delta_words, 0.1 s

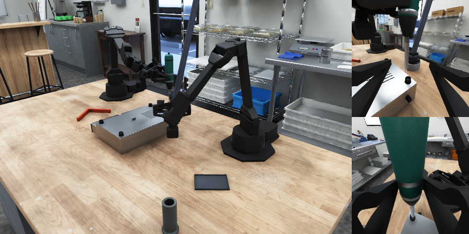R -34 335 1143, 88 31 -36, -38 -1 -93, 37. L -25 426 1088, -2 8 100, 100 0 2, 66. Camera 587, -1 41 91, 100 2 0

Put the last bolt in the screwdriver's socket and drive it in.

R right 0 close 10 L right 0 tipaway 0
